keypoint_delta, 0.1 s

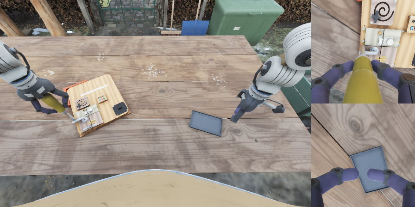R 319 472 247, 0 100 -1, -64 0 -77, 11, tips 0 -14 130, 0 13 131. L -376 441 265, 4 100 0, 80 -3 59, 22, tips 0 19 146, 0 -20 146. Base. Head 0 57. Camera 589, 0 84 54, 100 0 0

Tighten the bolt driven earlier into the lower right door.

R500500500497500496503500503i500500500 L500501500489500490513499508t500470485i500544472
